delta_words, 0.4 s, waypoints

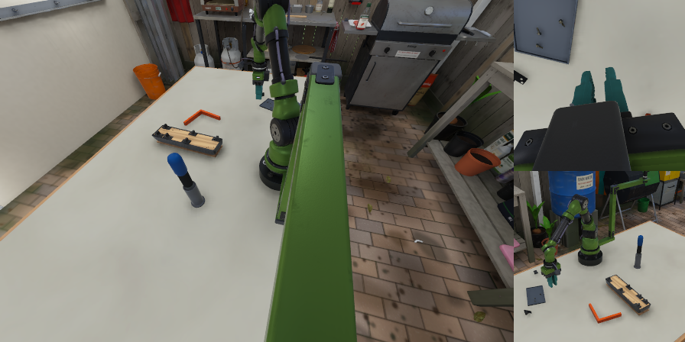R 11 443 837, 0 100 0, -15 0 -99, 18. Camera 540, 0 78 62, 100 0 0

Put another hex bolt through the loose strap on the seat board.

R right 88 down 41 away 78 ccw 3
